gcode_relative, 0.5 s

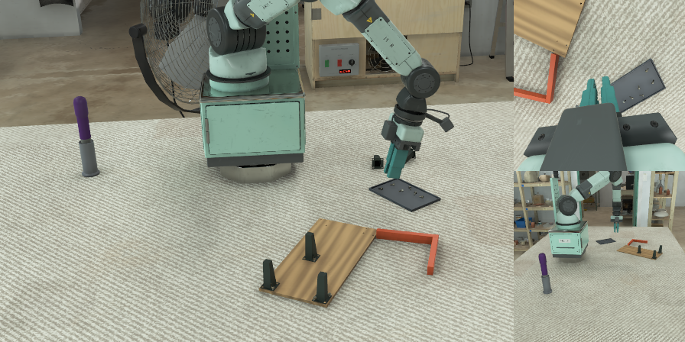R 295 307 112, -1 -23 -97, -99 -14 4, 11. Camera 1819 -7 840, -91 0 -42, 3 100 -4

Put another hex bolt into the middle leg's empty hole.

G91 G1 X-90.6 Y30.7 Z-41.5 A-7.5 B-2.7 C-1.6 S11.0
